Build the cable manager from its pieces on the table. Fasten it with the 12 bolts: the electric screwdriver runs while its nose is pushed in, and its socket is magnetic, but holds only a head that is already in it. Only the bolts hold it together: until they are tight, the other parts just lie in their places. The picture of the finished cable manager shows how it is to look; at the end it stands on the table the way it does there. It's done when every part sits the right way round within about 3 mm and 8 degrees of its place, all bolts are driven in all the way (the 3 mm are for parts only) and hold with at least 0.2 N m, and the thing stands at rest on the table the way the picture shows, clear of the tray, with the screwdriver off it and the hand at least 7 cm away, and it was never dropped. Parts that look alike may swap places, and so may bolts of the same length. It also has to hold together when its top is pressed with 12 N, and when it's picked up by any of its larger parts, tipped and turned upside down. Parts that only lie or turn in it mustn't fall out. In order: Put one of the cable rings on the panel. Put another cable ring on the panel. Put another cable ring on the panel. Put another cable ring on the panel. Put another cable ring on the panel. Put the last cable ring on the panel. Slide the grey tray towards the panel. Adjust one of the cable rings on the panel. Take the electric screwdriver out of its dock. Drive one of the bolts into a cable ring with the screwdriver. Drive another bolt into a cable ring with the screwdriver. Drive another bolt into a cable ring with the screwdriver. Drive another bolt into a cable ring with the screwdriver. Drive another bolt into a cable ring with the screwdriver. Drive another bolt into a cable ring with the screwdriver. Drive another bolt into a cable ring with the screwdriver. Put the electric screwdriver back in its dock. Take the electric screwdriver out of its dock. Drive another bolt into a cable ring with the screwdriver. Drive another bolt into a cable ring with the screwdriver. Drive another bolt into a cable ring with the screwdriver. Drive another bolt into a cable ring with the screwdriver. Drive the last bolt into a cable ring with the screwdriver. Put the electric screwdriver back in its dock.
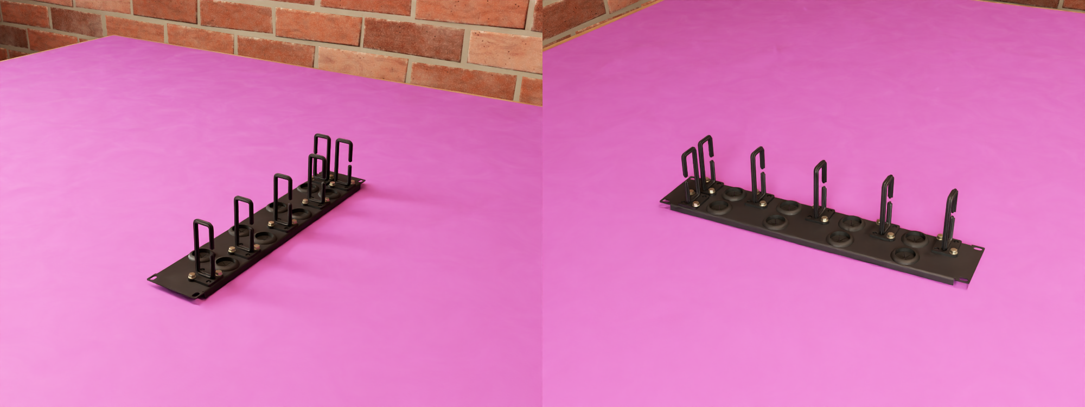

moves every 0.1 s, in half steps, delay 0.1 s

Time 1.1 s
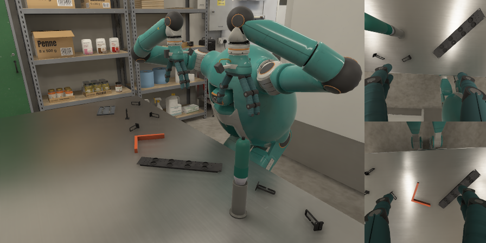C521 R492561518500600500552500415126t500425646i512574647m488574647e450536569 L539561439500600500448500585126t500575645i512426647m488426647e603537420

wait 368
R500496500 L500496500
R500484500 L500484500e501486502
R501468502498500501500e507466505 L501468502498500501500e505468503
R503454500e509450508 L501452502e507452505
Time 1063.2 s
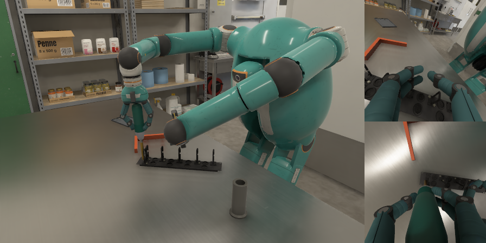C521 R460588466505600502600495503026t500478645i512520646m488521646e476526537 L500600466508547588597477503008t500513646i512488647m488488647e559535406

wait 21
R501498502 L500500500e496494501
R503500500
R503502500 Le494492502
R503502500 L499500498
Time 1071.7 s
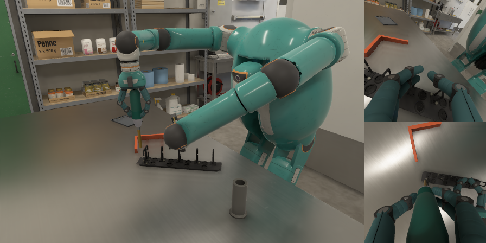C521 R458575466504600502600496503026t500478645i512520646m488522646e476520537 L499603465508547588597477504012t500513646i512488647m488479649e558536407

L500486500m500508498
L500492500m500511497
L500498500m500509497
hold
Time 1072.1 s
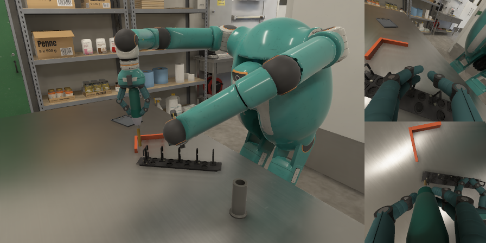C521 R458574466504600502600496503026t500478645i512520646m488522646e476519537 L499600465508547588597477504010t500513646i512488647m488485648e558533407

hold
R503500500
hold
hold
hold
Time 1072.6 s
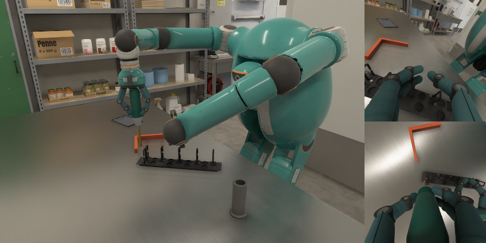C521 R459574466504600502600496503026t500478645i512520646m488522646e476519537 L499600465508547588597477504008t500513646i512488647m488487647e558533407

hold
hold
hold
hold
hold
hold
R500498500
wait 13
R500494497
R501484494
R501466492
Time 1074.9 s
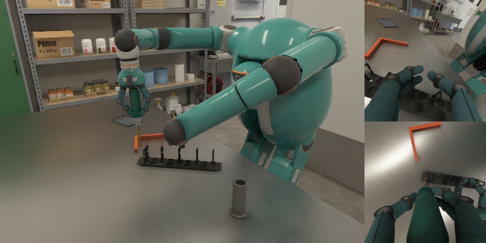C521 R458574466504600502600496502026t500478645i512520646m488522646e476519537 L499600465508547588597477504008t500513646i512488647m488487647e558534407

R500446490500500503500
R503436485
R507432476501502504500
R514448473501502504500
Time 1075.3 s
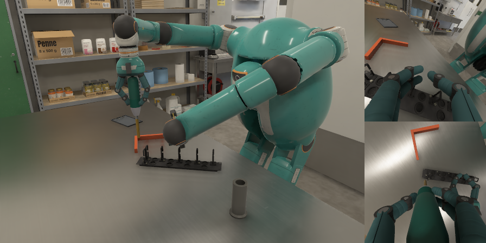C521 R459561462502600502600498502026t500478645i512520646m488522646e479512532 L499600465508547588597477504008t500513646i512488647m488487647e558534407

R524472472499500506500
R532506482501500504500
R536532494502500506500
R537552504
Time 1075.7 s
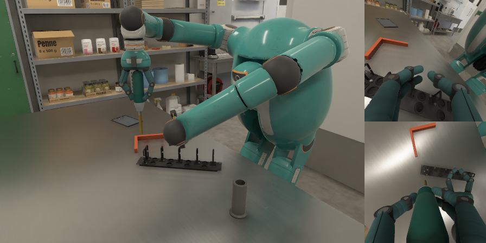C521 R464559458499600503600501502026t500478645i512520646m488522646e481510529 L499600465508547588597477504008t500513646i512488647m488487647e558534407

R530562509500498503500m500477491
R522564508
R515560506
R505556503
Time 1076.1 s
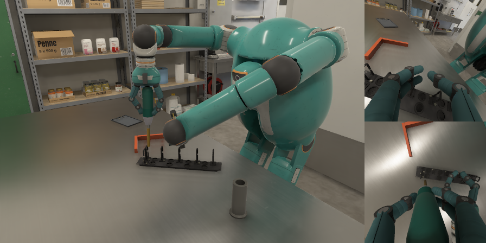C521 R470573460497600503600503503026t500478645i512520646m488522646e478517532 L499600465508547588597477504008t500513646i512488647m488487647e558534407

R497550500
R493540498500500500500
R493528501
R496518501
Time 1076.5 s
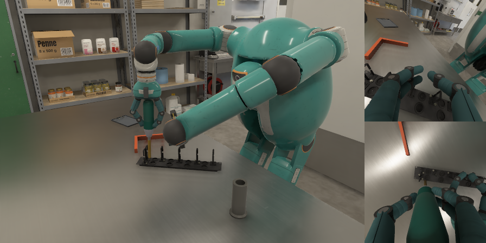C521 R469584460497600503600503503026t500478645i512520646m488522646e478523533 L499600465508547588597477504008t500513646i512488647m488487647e558534407

R496510501
hold
hold
R500498500
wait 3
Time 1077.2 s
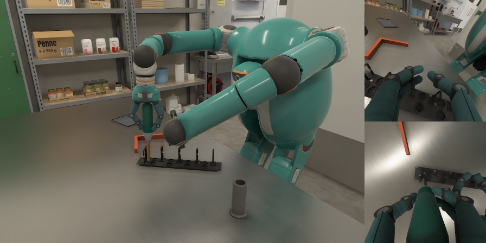C521 R468586460497600503600503503026t500478645i512520646m488522646e478524533 L499600465508547588597477504008t500513646i512488647m488487647e558534407

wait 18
Ri500479492
hold
hold
R500498500
R497502503
R493506504
R487508503502500499500 L503500500
R487506503
R494504502
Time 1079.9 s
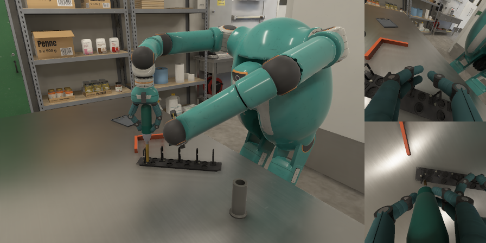C521 R466587460497600504600503503026t500478645i512520646m488522646e478525532 L499600465508547588597477504008t500513646i512488647m488487647e558533407

R497504503499500498500 L501500502
R498504501
R500506500
R502506499 L500502500
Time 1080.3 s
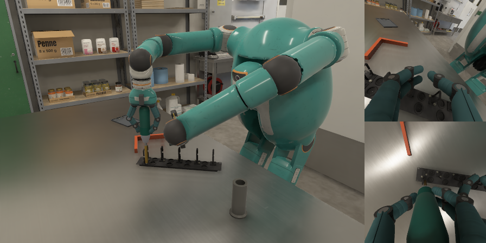C521 R466588461498600503600502503026t500478645i512520646m488522646e478526533 L499600465508547588597477504008t500513646i512488647m488487647e558533407

R503508500 L502506499
L499512498
L499514498
L498514501
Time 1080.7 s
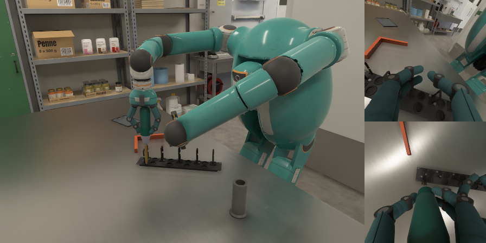C521 R466589461498600503600502503026t500478645i512520646m488522646e478526533 L499601465508547588597477504008t500513646i512488647m488487647e558534407

R500506500 L500512503
R497510500 L500510503
R498514501 L500508500
R498516504 L499506498
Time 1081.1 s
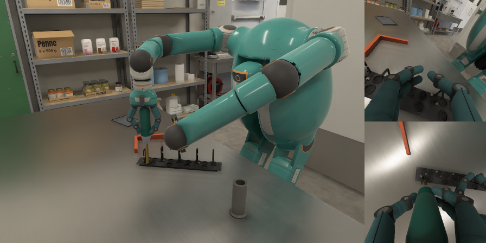C521 R466589460498600503600501503026t500478645i512520646m488522646e478526533 L499604466508547588597477504008t500513646i512488647m488487647e557537408

R498518504 L499508498
R500518503
hold
hold
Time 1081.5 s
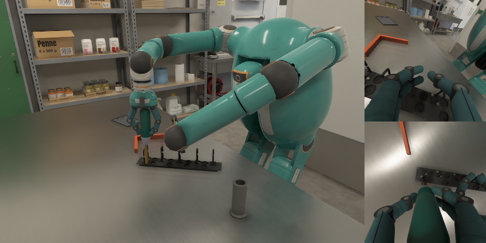C521 R466590461498600503600502503026t500478645i512520646m488522646e478527533 L499604466507547588597478504007t500513646i512488647m488490646e557537408

Lm500497502
Lm500496502
hold
Lm500495502
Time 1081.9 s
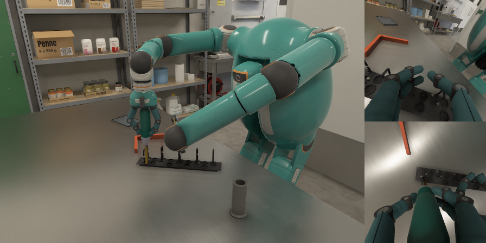C521 R466590461498600503600502503026t500478645i512520646m488522646e478527533 L499604466507547588597478504007t500513646i512488647m488490646e557537408

hold
Lm500494502
R500512503t500526489
R500508503 Lm500494502
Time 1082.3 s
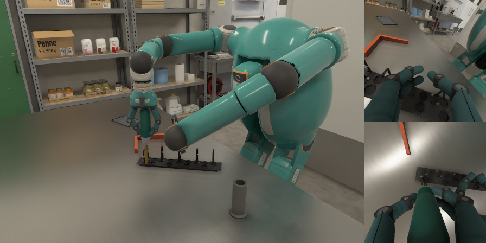C521 R466590461498600503600502503026t500478645i512520646m488522646e478527533 L499604466507547588597478504007t500513646i512488647m488490646e557537408

R498502501 Lm500494502
R498496501 Lm500493502
R498488501
R500480503
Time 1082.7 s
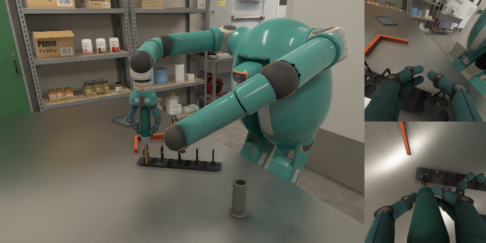C521 R466589461498600503600502503026t500478645i512520646m488522646e478527533 L499604466508547588597478504007t500513646i512488647m488490646e557537408

R502466499 L502504499m500492503
R503450497 L502500499
R507446499 L500490500m500492503
R507446502 L498482501
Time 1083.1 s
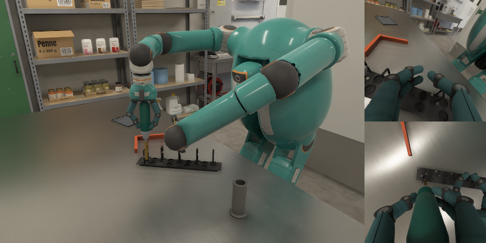C521 R467582461498600503600502503026t500478645i512520646m488522646e478522533 L499604466508547588597477504008t500513646i512488647m488487647e558536407

R507456502 L498480501m500497500
R506472501 L500486500m500503498
L502492499m500505498
hold
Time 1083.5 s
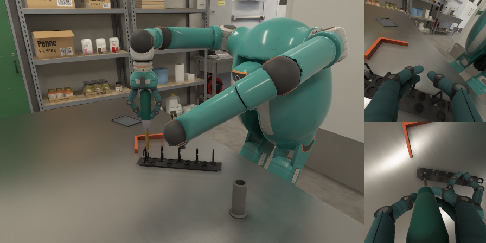C521 R468574461498600503600502503026t500478645i512520646m488522646e478518533 L499600466508547588597477504010t500513646i512488647m488483648e558534407

Lm500503499
hold
R500498500i500479491
hold
hold
R500500500
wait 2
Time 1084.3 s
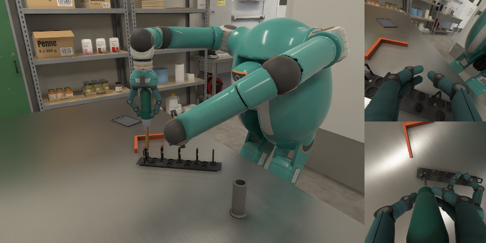C521 R468574461498600503600502503026t500478645i512520646m488522646e478518533 L499600466508547588597477504008t500513646i512488647m488488646e558534407

hold
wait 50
R501498504500498500500
R503498516500496500500
R506500536500490500500
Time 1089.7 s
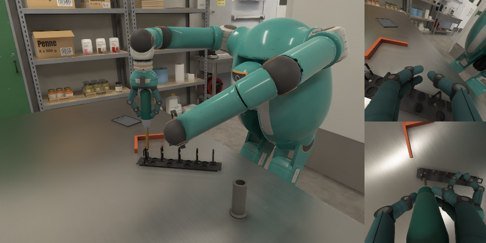C521 R468574462498600503600502504026t500478645i512520646m488522646e477518535 L499600466508547588597477504008t500513646i512488647m488488646e558534407

R511500558500482500500
R511498576502476499500m500477490
R510496590502470499500
R507494600500466497500
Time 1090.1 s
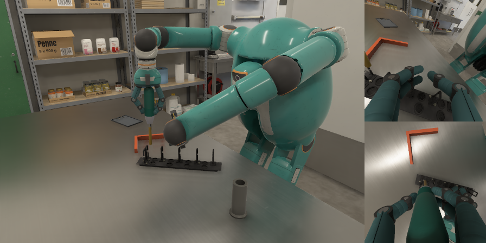C521 R470574473498600503599502515026t500478645i512520646m488522646e474518546 L499600466508547588597477504008t500513646i512488647m488488646e558534407

R504490603500464497500
R502488600502464499500
R501488595502460499500e505482594 L500500500
R495492592503458497500
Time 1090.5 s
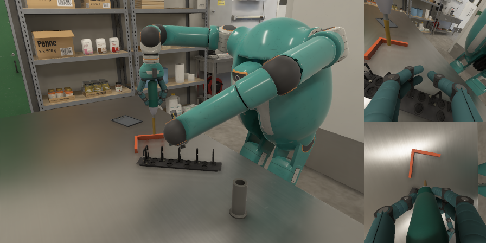C521 R471573497497600503590501544026t500478645i512520646m488522646e472516573 L499600466508547588597477504008t500513646i512488647m488488646e558534407

R488490593503458497500
R481488593502456499500
R476486587500456497500
R471488584503456497500
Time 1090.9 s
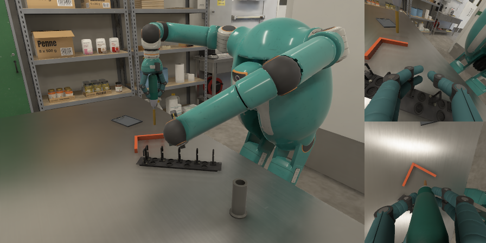C521 R468571516497600502571500570026t500478645i512520646m488521646e477513592 L499600466508547588597477504008t500513646i512488647m488488646e558534407

R462486580502458499500
R454488579502460499500
R447494577502462499500
R443500575500464500500
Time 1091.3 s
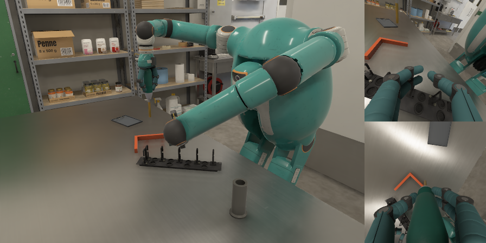C521 R460569532498600503550499587026t500478645i512520646m488521646e482511603 L499600466508547588597477504008t500513646i512488647m488488646e558534407

R441500580500468500500
R440502581500472500500e526486535
R437508578501474502500 Le497496503
R437514575501478502500
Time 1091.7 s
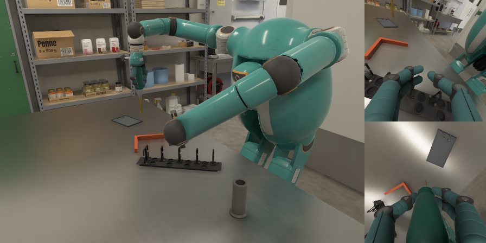C521 R447570549498600502528499596026t500478645i512520646m488521646e488509612 L499600466508547588597477504008t500513646i512488647m488488646e558534406

R436514576500482500500
R439522576502482499500
R440522578501484502500
R444524580501486502500
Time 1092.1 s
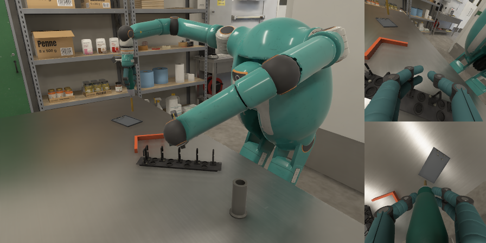C521 R434574565498600502513499599026t500478645i512520646m488521646e490509615 L499600466508547588597477504008t500513646i512488647m488488646e558533407

R450526580500488500500
R458526571500490500500
R469528557501492502500
R484528537501494502500
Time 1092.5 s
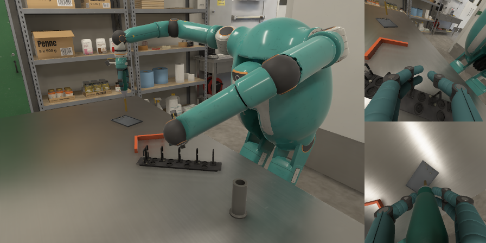C521 R423580582498600501504499600026t500478645i512520646m488521646e490512615 L499600466508547588597477504008t500513646i512488647m488488646e558533407

R498526520501496502500m500477491
R506520511
R507514505
R506506501
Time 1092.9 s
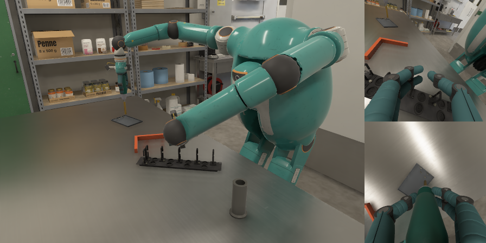C521 R421586588497600502501498600026t500478645i512520646m488521646e490513616 L499600466508547588597477504008t500513646i512488647m488488646e558533407

R504502499
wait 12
Rt500527488
hold
hold
hold
hold
hold
R497498500
R493502501
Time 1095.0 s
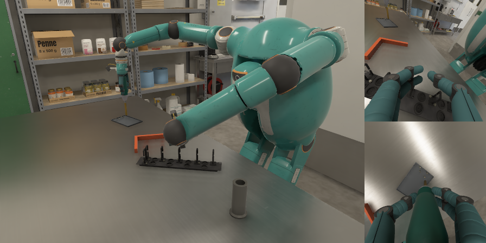C521 R422587588497600502501498600026t500478645i512520646m488521646e491513616 L499600466508547588597477504008t500513646i512488647m488488646e558533407

R487506500
R483508501i500480492
R486508501
R493510501
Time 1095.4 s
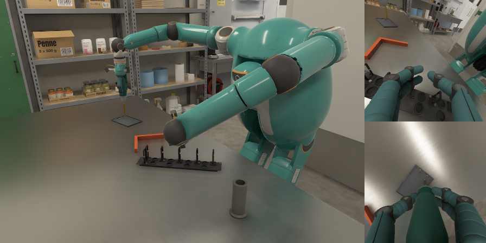C521 R419589588497600502501498600026t500478645i512520646m488521646e489515615 L499600466508547588597477504008t500513646i512488647m488488646e558533407

R498508501
R498504501
R500504500500498500500
R500504500500494500500
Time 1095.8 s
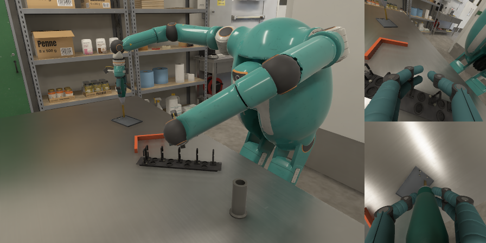C521 R418590588497600502501498600026t500478645i512520646m488521646e488516614 L499600466508547588597477504008t500513646i512488647m488488646e558533407

R500502500500482500500
R500500500500464500500
R500500500500446500500
R500502500500432500500
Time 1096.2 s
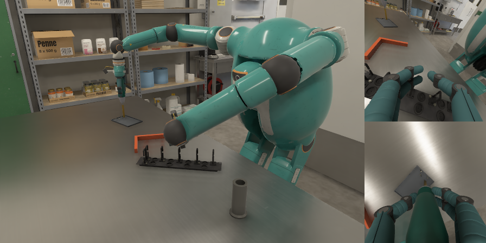C521 R418590588497600501487498599026t500478645i512520646m488521646e488516614 L499600466508547588597477504008t500513646i512488647m488488646e558533407

R501502502500424500500
R501500502500420500500
R502500499500432500500
R502500496500454500500
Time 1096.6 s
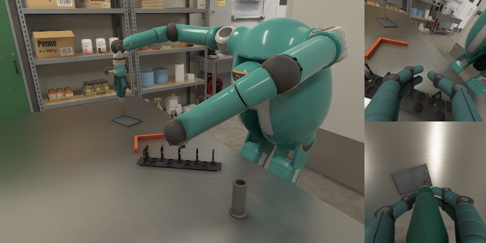C521 R418590588497600499433498574026t500478645i512520646m488521646e489517615 L499600466508547588597477504008t500513646i512488647m488488646e558533407

R503500495500470500500
R504500492500476500500
R507500486499480498500
R511500475499488498500
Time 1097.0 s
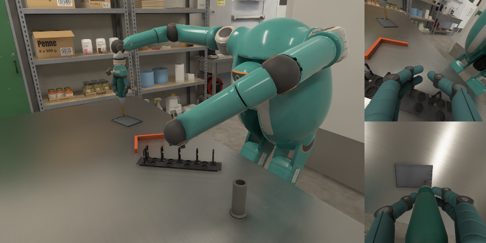C521 R419590587497600499418498557026t500478645i512520646m488521646e489517615 L499600466508547588597477504008t500513646i512488647m488488646e558533407

R516500469500494500500
R518500465
R518500465
R516500463
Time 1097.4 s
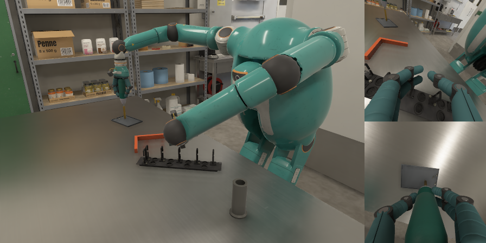C521 R422590581497600499415498553026t500478645i512520646m488521646e489516615 L499600466508547588597477504008t500513646i512488647m488488646e558533407

R516500463
R519500463
R519500463
R518500465
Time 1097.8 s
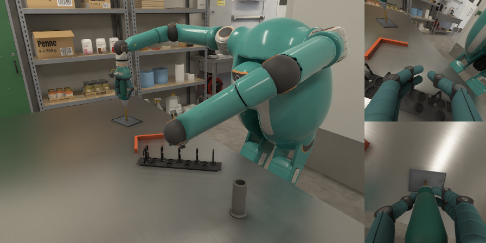C521 R426590573497600499415498553026t500478645i512520646m488521646e489516615 L499600466508547588597477504008t500513646i512488647m488488646e558533407

R516500463
R516500466
R514500470
R509500480
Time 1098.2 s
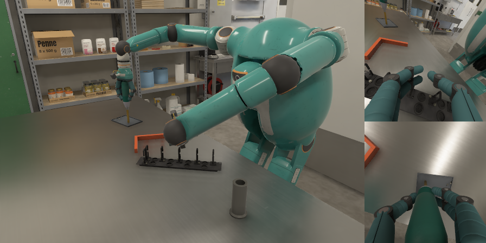C521 R429590566497600499415498553026t500478645i512520646m488521646e488517613 L499600466508547588597477504008t500513646i512488647m488488646e558533407

R505500488
hold
hold
hold
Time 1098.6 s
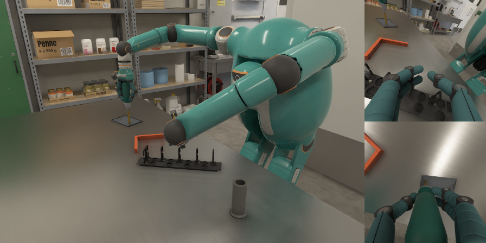C521 R431590563497600498415498553026t500478645i512520646m488521646e487517613 L499600466508547588597477504008t500513646i512488647m488488646e558533407

hold
Re503546510
hold
hold
hold
